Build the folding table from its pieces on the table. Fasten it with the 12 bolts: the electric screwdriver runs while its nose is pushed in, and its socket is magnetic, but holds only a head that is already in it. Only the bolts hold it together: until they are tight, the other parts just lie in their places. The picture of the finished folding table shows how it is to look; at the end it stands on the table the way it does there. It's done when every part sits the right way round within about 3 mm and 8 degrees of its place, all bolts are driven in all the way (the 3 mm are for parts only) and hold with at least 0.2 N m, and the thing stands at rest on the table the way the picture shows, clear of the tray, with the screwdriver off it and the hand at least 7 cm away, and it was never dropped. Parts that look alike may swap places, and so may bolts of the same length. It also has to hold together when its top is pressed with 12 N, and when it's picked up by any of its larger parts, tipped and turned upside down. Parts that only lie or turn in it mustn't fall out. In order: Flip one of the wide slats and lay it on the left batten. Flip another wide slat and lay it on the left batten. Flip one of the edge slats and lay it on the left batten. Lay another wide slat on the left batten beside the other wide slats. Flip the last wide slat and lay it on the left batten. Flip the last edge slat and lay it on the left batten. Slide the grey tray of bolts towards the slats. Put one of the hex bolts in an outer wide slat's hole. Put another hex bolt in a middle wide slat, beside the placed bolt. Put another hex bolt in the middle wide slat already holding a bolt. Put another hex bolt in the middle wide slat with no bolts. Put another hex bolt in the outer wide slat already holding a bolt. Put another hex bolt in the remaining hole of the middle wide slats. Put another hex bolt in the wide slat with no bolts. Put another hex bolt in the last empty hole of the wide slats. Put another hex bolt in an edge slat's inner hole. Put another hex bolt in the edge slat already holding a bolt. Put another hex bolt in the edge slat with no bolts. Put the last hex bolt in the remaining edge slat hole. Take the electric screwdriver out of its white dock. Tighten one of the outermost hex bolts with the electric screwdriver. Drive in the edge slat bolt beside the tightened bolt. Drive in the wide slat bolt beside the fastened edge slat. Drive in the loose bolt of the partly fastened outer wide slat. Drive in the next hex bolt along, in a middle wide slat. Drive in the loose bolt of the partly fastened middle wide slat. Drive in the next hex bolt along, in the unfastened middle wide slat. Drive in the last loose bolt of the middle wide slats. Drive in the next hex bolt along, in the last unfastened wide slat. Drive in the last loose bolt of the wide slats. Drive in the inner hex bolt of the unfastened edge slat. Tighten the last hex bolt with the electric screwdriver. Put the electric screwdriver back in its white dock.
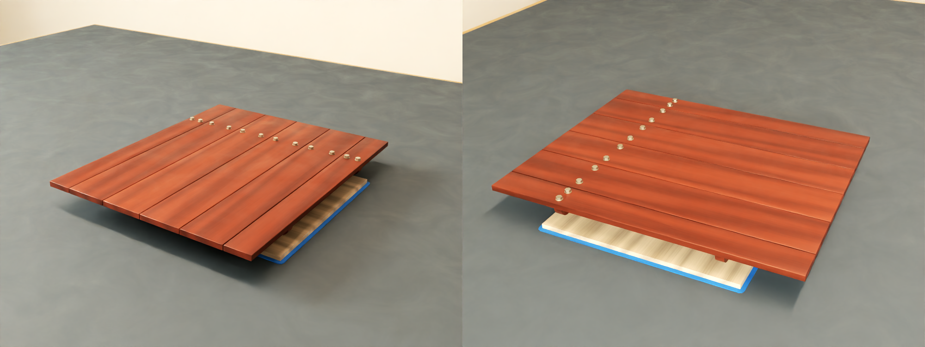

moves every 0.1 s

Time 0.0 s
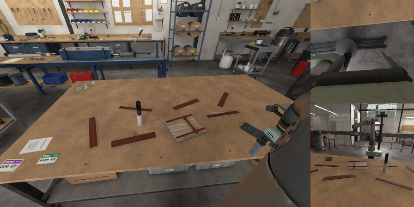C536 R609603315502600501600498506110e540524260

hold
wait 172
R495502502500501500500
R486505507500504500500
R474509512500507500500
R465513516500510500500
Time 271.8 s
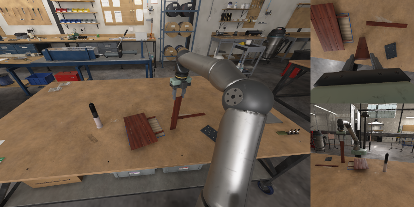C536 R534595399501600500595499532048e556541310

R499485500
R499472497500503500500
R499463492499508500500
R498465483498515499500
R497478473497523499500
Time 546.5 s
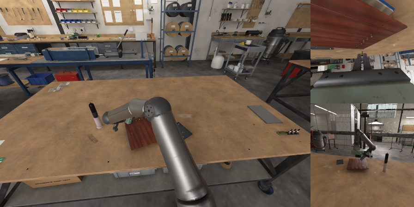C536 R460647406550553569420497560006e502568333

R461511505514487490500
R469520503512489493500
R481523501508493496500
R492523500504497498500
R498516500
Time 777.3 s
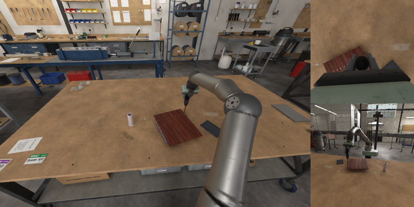C536 R561621438503591542600500494033e570559325

hold
hold
hold
hold
hold
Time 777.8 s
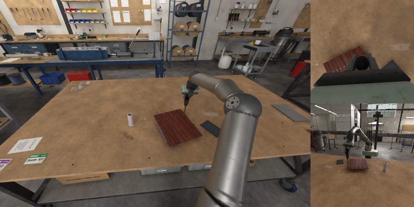C536 R561621438503591542600500494033e570559325

hold
hold
hold
R500504500
R500505500
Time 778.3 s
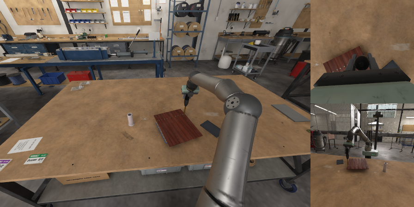C536 R561621438503591542600500494033e570559325

hold
hold
hold
hold
hold
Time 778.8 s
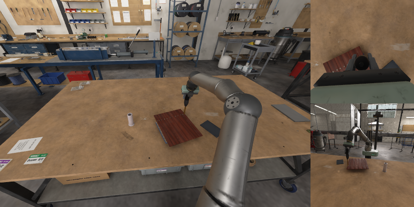C536 R561621438503591542600500494033e570560325

hold
hold
hold
R500505501
hold
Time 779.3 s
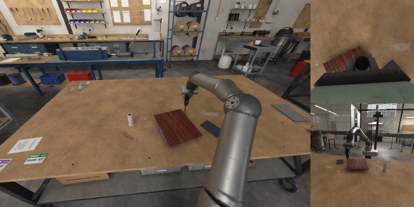C536 R561621438503591542600500494033e570560325

hold
R500504500
hold
hold
hold
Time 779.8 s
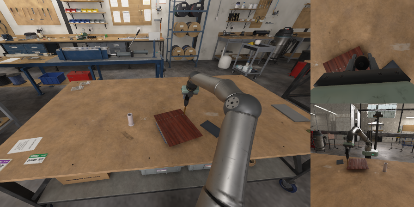C536 R561621438503591542600500494033e570560325

hold
R500504500
hold
hold
hold
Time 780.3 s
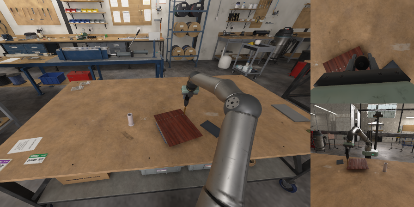C536 R561622438502591542600500495033e570560325

R500504500
hold
hold
hold
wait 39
R500502500
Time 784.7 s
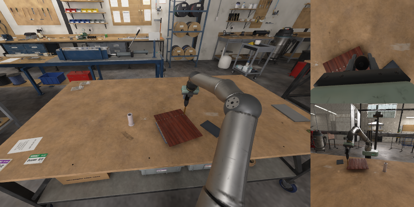C536 R561622438503591542600500494033e570560325

R500498500
R500495500
R500493501
R499491500
R497494499
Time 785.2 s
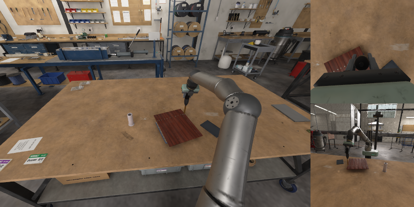C536 R560619438503591542600500494033e570559325

R497497499
hold
hold
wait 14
R497495499
R492489497
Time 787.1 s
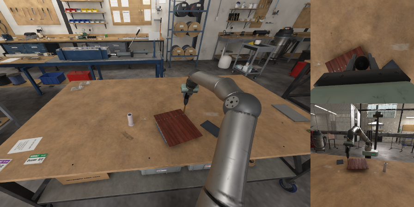C536 R559618438503591542600500494033e569559324

R482487493
R469491488
R459495485
R455496483
R454497482e484485491
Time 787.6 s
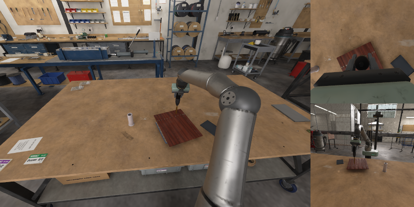C536 R539614430503591542600500494033e561551320

R454498483501500501500
R455499483
R454499482
R456500482
R461501483
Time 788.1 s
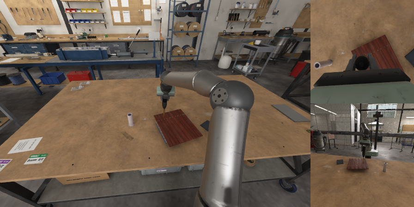C536 R515615421502590543600501494033e551544316

R471505487
R483509493501500500500e495500501
R492511498
R498506500
R499502500
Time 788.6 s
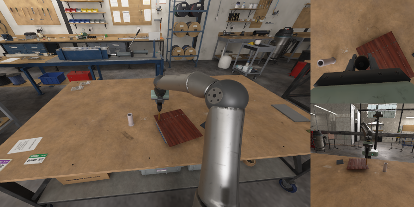C536 R508619418502590544600501494033e547544316

hold
R500500500
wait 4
R500499499
hold
hold
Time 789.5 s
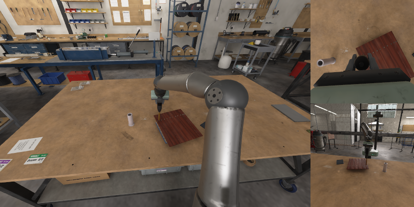C536 R508619418502590544600501494033e547544316

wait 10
R500500499
R500501499
hold
R500501500
hold
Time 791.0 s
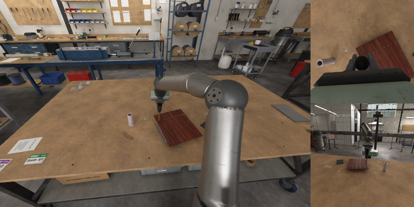C536 R508620418502590544600501494033e547544317

R500500499
R500500499
R500501500
R500502501
R500501500
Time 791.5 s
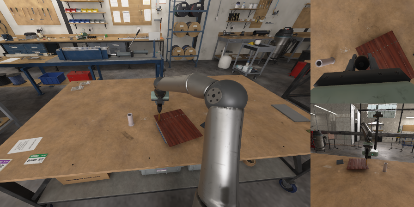C536 R508621418502590544600501494033e547544317

R500501500
R500503500
R500504500
R500504500
R500505500
hold
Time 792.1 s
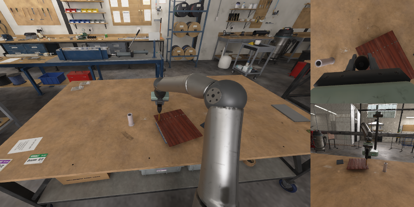C536 R508621418502590544600501494033e547544317

R500505500
hold
R501504500
R501504500
hold
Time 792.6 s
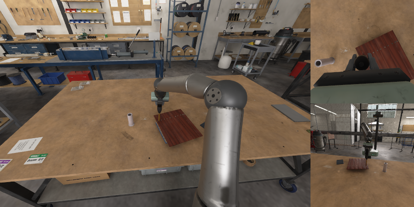C536 R508622418502590544600501494034e547544317

R500504500
hold
R500504500
hold
hold
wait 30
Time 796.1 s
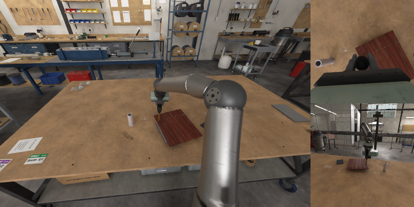C536 R508622418502590544600501494034e547544317

hold
hold
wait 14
R500503500
R500500500
R499496501
